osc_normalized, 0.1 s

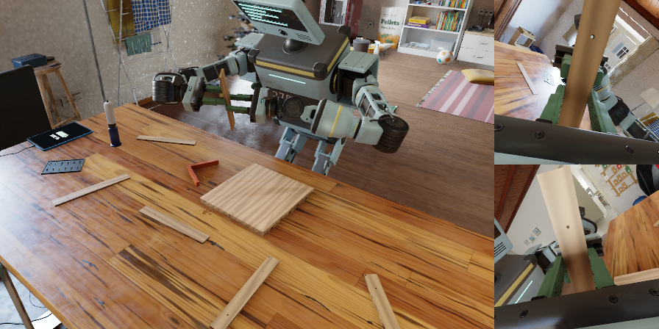R 560 -3 366, -42 91 0, 79 37 -49, 35. L 538 9 340, 43 -90 0, -78 -37 50, 35. Base. Camera 1431 747 818, -68 -51 -53, -60 80 1

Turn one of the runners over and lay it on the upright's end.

[0.000, 0.000, 0.000, 0.000, 0.000, 0.000, 1.00, 0.000, 0.000, 0.000, 0.000, 0.000, 0.000, 0.08, 0.000, 0.000, 0.000]
